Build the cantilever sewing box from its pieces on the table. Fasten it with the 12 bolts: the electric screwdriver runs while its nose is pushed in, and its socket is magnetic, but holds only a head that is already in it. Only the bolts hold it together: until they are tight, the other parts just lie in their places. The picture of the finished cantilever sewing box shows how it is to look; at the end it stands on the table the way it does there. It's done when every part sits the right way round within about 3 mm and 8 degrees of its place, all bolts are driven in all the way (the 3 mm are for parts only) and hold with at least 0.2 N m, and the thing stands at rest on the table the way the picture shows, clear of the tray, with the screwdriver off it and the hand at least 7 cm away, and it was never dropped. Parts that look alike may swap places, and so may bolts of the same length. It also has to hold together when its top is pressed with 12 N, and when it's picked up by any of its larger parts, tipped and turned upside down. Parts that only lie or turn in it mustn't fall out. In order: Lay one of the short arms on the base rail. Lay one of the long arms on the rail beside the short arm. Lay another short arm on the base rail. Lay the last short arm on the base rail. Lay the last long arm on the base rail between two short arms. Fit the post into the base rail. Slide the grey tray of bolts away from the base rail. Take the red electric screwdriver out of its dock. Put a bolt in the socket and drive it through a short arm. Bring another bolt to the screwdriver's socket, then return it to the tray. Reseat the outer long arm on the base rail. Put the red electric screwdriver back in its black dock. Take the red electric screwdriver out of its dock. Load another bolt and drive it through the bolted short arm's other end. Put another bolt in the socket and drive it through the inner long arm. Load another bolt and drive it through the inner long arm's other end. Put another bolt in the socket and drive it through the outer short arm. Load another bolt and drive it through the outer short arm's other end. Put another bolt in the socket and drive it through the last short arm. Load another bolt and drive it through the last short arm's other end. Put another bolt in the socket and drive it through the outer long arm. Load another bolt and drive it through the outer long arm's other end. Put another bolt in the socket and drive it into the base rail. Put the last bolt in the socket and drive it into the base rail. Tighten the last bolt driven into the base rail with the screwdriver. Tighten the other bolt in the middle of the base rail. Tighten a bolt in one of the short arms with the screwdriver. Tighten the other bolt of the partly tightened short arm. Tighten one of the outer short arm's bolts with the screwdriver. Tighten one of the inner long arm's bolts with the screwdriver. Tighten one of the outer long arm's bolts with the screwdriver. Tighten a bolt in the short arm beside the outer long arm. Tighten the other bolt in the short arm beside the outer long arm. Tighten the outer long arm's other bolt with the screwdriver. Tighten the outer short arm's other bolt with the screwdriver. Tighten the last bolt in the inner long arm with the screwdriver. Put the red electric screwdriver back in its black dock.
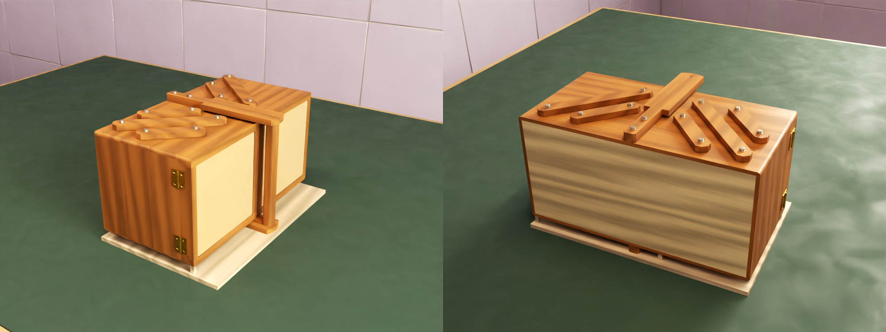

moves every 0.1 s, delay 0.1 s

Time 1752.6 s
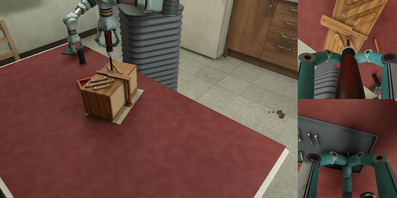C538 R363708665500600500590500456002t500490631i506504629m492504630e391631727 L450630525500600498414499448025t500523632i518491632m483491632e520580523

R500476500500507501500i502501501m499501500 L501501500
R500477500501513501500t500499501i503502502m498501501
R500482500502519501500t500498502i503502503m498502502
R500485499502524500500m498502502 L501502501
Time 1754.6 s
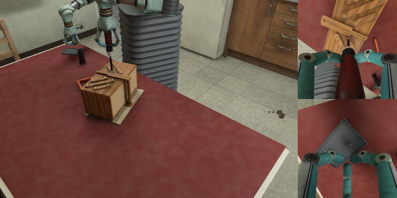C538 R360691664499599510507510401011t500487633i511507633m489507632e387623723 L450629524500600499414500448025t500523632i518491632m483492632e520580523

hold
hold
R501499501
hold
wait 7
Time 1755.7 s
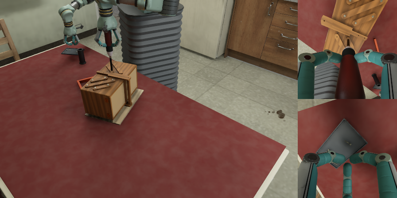C538 R360691664499599511506511401011t500487633i511507633m489507632e387623723 L450629524500600499414500448025t500523632i518491632m483492632e520580523

hold
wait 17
R502504504500501500500 L501497501
R504513509500502500500 L501495501
R506525515500503500500 L501491501
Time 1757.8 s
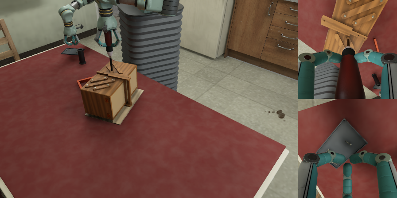C538 R360692664499599511506511401011t500487633i511507633m489507632e387624723 L450629524500600499414500448025t500523632i518491632m483492632e520580523

R508535519500503500500 L501485502
R508537518499503500500 L501480503
R507533514 L501479503
R504526509 L501483502
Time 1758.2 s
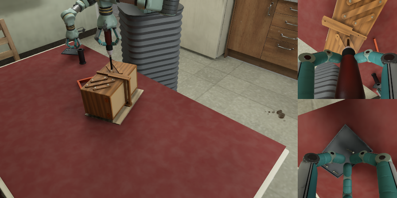C538 R362700668499599511503511401011t500487633i511507633m489507632e390628726 L450627524500600499414500448025t500523632i518491632m483492632e520579523

R502520505
R501516503
R500512502t500501500i500499500e501504495
R501509502t500501499i498499499m501499499
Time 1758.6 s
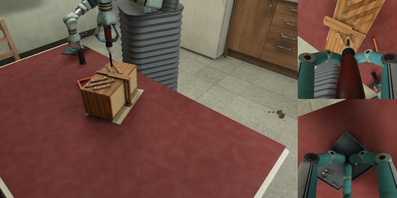C538 R363708670500599510502510401011t500487633i511507633m489507632e392633727 L450623524500600499414500448025t500523632i518491632m483492632e519577523

Rt500503498i496497497m504497497
R501505502t500505497i494497496m506497496
Ri495497497
Ri497498499
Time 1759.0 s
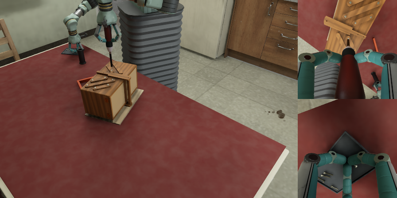C538 R363709670499600510502510401003t500490631i508504629m492504629e392633726 L450623524500600499414500448025t500523632i518491632m483492632e519577523

Rt500500501i499500502m501500502
hold
Rm501500501
Rt500501500i498500500
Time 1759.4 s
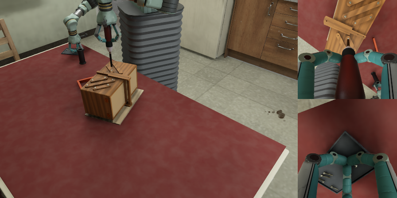C538 R363709670499600510502510401001t500491631i507503629m493503629e392633726 L450623524500600499414500448025t500523632i518491632m483492632e519577523

R501504502i498500500m502500500
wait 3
R501503503
R501500502
R501496502
R502491502
R502486502
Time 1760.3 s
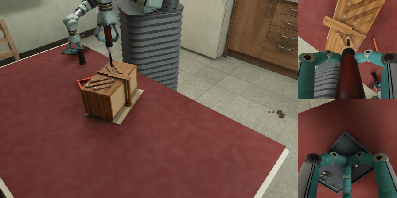C538 R363709670499600510502510401001t500491631i507503630m493504630e392633726 L450623524500600499414500448025t500523632i518491632m483492632e519577523

R502480501t500502499
R501478501
R501502501i497499499m502499499 Lm517509487
hold
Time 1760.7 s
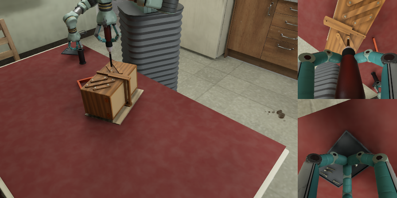C538 R363704670499599510502510401001t500492631i507503630m493504630e391630727 L450623524500600499414500448025t500523632i518491632m483492632e519577523

hold
Rm503499499
hold
hold
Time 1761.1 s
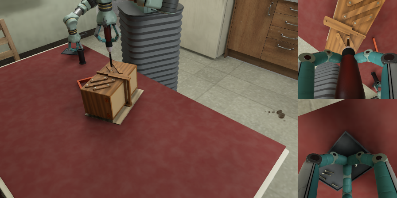C538 R363708670500599510502510401000t500491631i507503631m493504631e391632727 L450623524500600499414500448025t500523632i518491632m483491632e519577523

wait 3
R500501502 L500497502
R500502502
R501498502
R501491501 L500497502
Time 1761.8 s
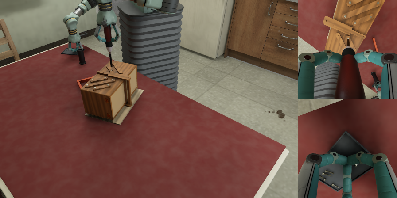C538 R363708670500599510502510401000t500491631i507503631m493504631e391632727 L450623524500600499414500448025t500523632i518491632m483491632e519577523

R501484501
R500480501
R500483501
R501488501
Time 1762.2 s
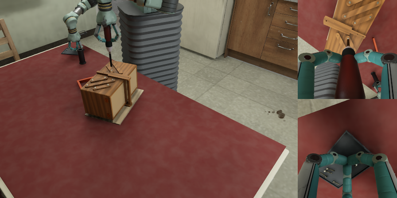C538 R363705670499599510502510401000t500491631i507503631m493504631e391630727 L450623524500600499414500448025t500523632i518491632m483491632e519577523

hold
hold
hold
hold
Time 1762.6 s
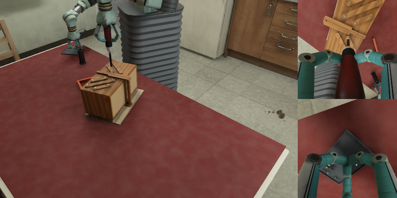C538 R363702670500599510502510401000t500491631i507503631m493504631e390629728 L450623524500600499414500448025t500523632i518491632m483491632e519577523

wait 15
R501494501 L496496507
R501487501 L488494516498500500500
R504480497499498498500 L477493529497499500500
R508476490497495494500 L467493542496499500500
R514475482494491489500 L461495551496499501500
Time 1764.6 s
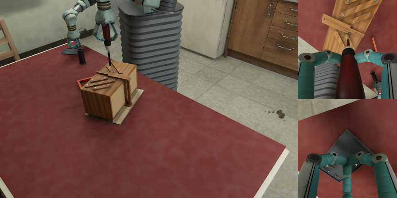C538 R363700670500599510502510401000t500491631i507503631m493504631e390627728 L447623527500600497414499448025t500523632i518491632m483491632e516576523

R520476474492488485500 L458497555
R524477469491487482500 L458500556498500501500
R527478465489486482500 L459502557499500501500
R527478464488486481500 L461503559
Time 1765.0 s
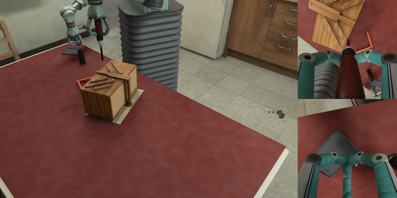C538 R368693663511599504513503401000t500491631i507503631m493504631e388625725 L435622542500600494415497448025t500523632i518491632m483491632e502572525

R528479464487487482500 L464504561
R527480464486487482500 L466504563501500501500
R527480463484488483500 L466505564
R527481463483488483500 L467505565503500500500
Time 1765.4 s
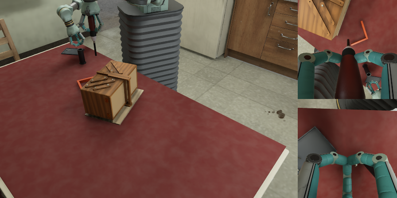C538 R376687651530595495526487404000t500491631i507503631m493504631e387624719 L424624559500600493415496448025t500523632i518491632m483491632e485570529

R528482462482489483500 L468505566504500500500
R527484461481490484500 L471506563504501499500
R527485460480491485500 L475508557504501500500
R527486460479492486500 L482511544e464507521
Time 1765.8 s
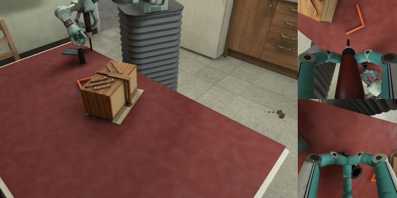C538 R385682639547587483533465412000t500491631i507503631m493504631e388627713 L414626579500600496415498448025t500523632i518491632m483491632e468571536

R527487460479493487500 L490512528502500500500
R527488459478494487500 L496510514
R526489458477495488500
R525490457476496489500
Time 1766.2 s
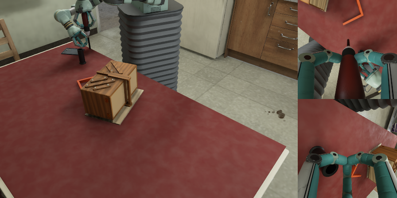C538 R393678625562572468533440427000t500491631i507503631m493504631e391633705 L409630590501600498415500448025t500523632i518491632m483491632e459573542

R523492457476497489500
R521495458476499490500
R520500459475500491500
R520502459475502492500
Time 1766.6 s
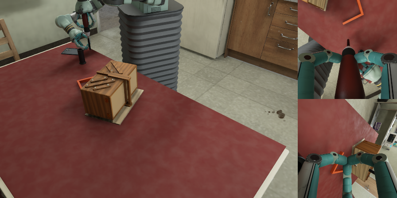C538 R399675613569558457528423443000t500491631i507503631m493504631e395638699 L409631590500600498415500448025t500523632i518491632m483491632e459573542

R520504458475503492500
R519504458475504493500
R517505458475506494500
R515505463477506495500
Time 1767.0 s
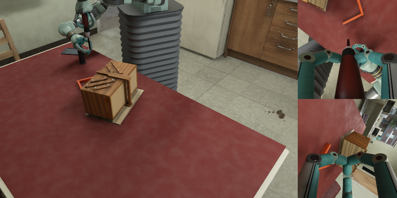C538 R405676600572539443521409464000t500491631i507503631m493504631e401645692 L409631590500600498415500448025t500523632i518491632m483491632e459573542

R513505469481506496500
R509503479486505497500 Li481512483
R506501488 Lm516510488
hold
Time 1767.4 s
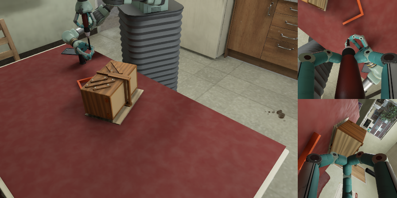C538 R408677589570522433515403483000t500491631i507503631m493504631e408650685 L409631590500600498415500448025t500523632i518491632m483491632e459573542

hold
hold
hold
Lm516509488
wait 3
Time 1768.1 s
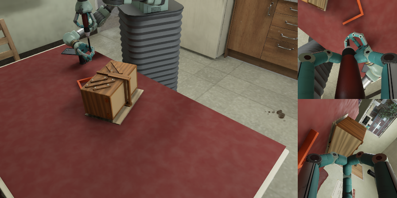C538 R409678587569519431514402486000t500491631i507503631m493504631e409651683 L409631590500600498415500448025t500523632i518491632m483492632e459573542

hold
hold
hold
Li481513483
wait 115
Li481513482
hold
hold
hold
hold
hold
hold
hold
hold
hold
hold
hold
hold
hold
hold
hold
hold
Lm515509489
hold
hold
hold
hold
hold
hold
hold
hold
hold
hold
hold
hold
hold
hold
hold
hold
hold
hold
hold
hold
hold
hold
hold
hold
hold
hold
hold
hold
hold
hold
hold
hold
hold
hold
L500501501500501500500
L500506499500503500500
L500510497500504500500
L500512496500504500500
L500510497
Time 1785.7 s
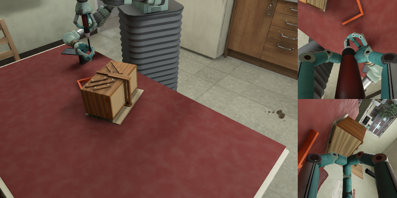C538 R409678587569519431514402486000t500491631i507503631m493504631e409651684 L409632589501600499414500450025t500523632i518491632m483492632e459574541

L501507499500502500500
L501504501
L501502502
hold
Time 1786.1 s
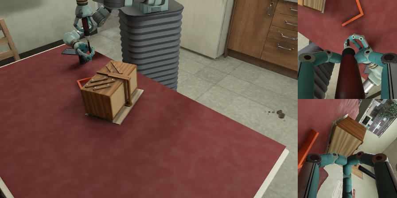C538 R409678587569519431514402486000t500491631i507503631m493504631e409651684 L409636588501600499412500452025t500523632i518491632m483492632e460576541

hold
L501498501
hold
hold
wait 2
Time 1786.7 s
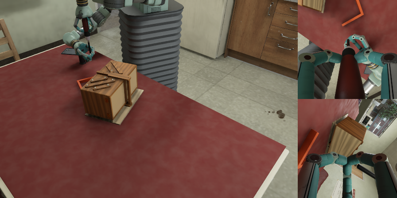C538 R409678587569519431514402486000t500491631i507503631m493504631e409651684 L409636588501600499412500452025t500523632i518491632m483492632e460577540

hold
hold
hold
hold
hold
hold
hold
hold
hold
Li481514482
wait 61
L501499502
L500499501
hold
L500499501
L501499502
